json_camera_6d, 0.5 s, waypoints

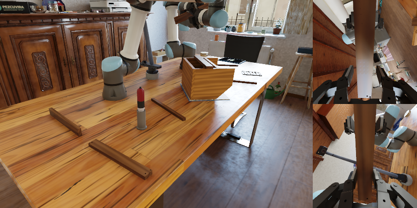R 193 -498 1123, -31 -44 84, 32 78 53, 36. L 274 -565 1174, 31 44 -85, 32 79 52, 54. Camera 489, 1 -90 -43
{"right": {"position": [0.193, -0.498, 1.123], "rotation": [0.894, -0.437, 0.105, 0.320, 0.784, 0.532], "gripper": 0.036}, "left": {"position": [0.274, -0.565, 1.174], "rotation": [-0.895, 0.434, -0.104, 0.321, 0.789, 0.524], "gripper": 0.054}}

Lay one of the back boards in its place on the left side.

{"right": {"position": [0.201, -0.496, 1.120], "rotation": [0.879, -0.464, 0.114, 0.352, 0.790, 0.502], "gripper": 0.026}, "left": {"position": [0.282, -0.587, 1.217], "rotation": [-0.891, 0.431, -0.142, 0.285, 0.775, 0.564], "gripper": 0.058}}
